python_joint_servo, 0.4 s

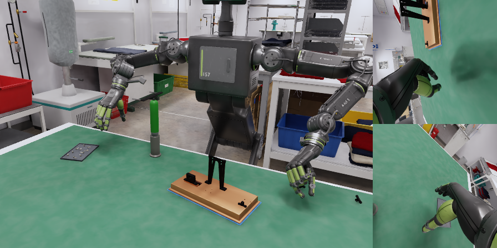R joints 20 74 -26 131 48 -70 50, 410 -308 137, 0 0 -100, 100 0 0, 96, tips 15 -12 123, 21 106 124, 4 106 125, -13 107 122, -28 104 102. L joints 5 89 -36 113 37 -21 -11, 440 437 64, 47 45 -76, -59 80 11, 4, tips 16 -33 124, 16 -61 125, 7 -43 73, -10 -40 64, -22 -40 58. Torso joints 391. Base. Camera 1268 457 562, -83 -43 -36, -46 89 1
right.servo_j([0.348, 1.299, -0.450, 2.286, 0.839, -1.227, 0.869])
right.gripper.move(0.096)
right.move_thumb(0.015, -0.012, 0.123)
right.move_index(0.021, 0.106, 0.124)
right.move_middle(0.004, 0.106, 0.125)
right.move_ring(-0.013, 0.107, 0.122)
right.move_little(-0.028, 0.104, 0.102)
left.servo_j([0.090, 1.552, -0.622, 1.970, 0.644, -0.359, -0.197])
left.gripper.move(0.004)
left.move_thumb(0.016, -0.033, 0.124)
left.move_index(0.016, -0.061, 0.125)
left.move_middle(0.007, -0.043, 0.073)
left.move_ring(-0.010, -0.040, 0.064)
left.move_little(-0.022, -0.040, 0.058)
torso.move(0.391)
base.move(0.000, 0.000, 0.000)

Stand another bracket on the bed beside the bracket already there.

right.servo_j([0.349, 1.298, -0.450, 2.287, 0.838, -1.229, 0.869])
left.servo_j([0.237, 1.710, -0.984, 2.017, -0.295, -0.313, 0.796])
left.gripper.move(0.006)
left.move_thumb(0.016, -0.032, 0.125)
left.move_index(0.016, -0.062, 0.126)
left.move_middle(0.007, -0.043, 0.074)
left.move_ring(-0.010, -0.041, 0.065)
left.move_little(-0.021, -0.040, 0.059)
